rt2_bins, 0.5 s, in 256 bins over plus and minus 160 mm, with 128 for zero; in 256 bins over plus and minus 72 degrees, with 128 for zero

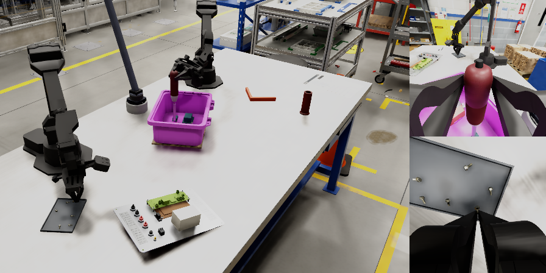R 313 -617 31, 2 0 -100, -77 64 -1, 2. L 228 -8 225, -18 -95 -25, -98 19 0, 35. Camera 1162 -1195 852, -47 72 -52, 83 56 3

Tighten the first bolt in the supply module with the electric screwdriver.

0 128 128 128 128 128 128 255 128 130 126 127 128 128 159
